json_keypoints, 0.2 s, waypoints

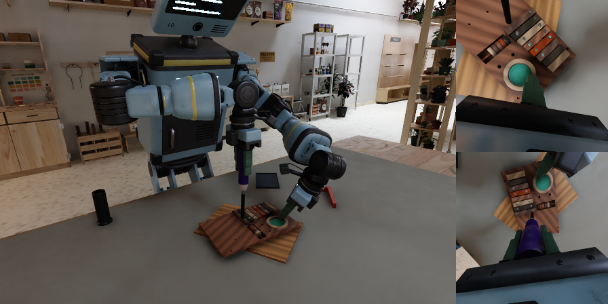R 478 -44 199, 0 0 -100, 100 -8 0, 34. L 540 61 44, -47 -25 -85, -48 88 0, 0. Base. Camera 1022 -445 472, -80 51 -31, 55 83 -3
{"right": {"points": [477.5, -44.0, 319.0, 450.9, -42.0, 198.9, 504.7, -46.4, 199.0]}, "left": {"points": [595.7, 90.8, 146.0, 534.8, 69.3, 44.4, 544.5, 51.8, 44.3]}, "base": [0.0, 0.0, 0.000]}

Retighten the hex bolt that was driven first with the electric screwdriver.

{"right": {"points": [476.2, -46.1, 321.0, 456.6, -48.9, 200.9, 496.5, -43.5, 201.0]}, "left": {"points": [595.5, 90.6, 144.4, 534.7, 69.4, 42.7, 544.4, 51.7, 42.6]}, "base": [-0.1, -0.1, 0.000]}
